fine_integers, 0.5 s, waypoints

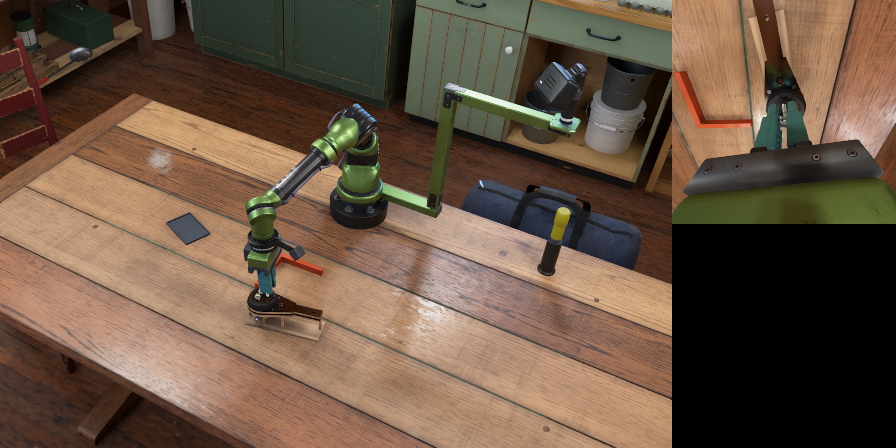R 495 13 126, 2 6 -100, 97 23 3, 13. Camera 1486 705 1348, -67 -35 -65, -49 87 3
49483,1272,12642,-19368,-24402,-897,1343

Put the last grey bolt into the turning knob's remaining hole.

49523,1222,12171,-19370,-24423,-942,43
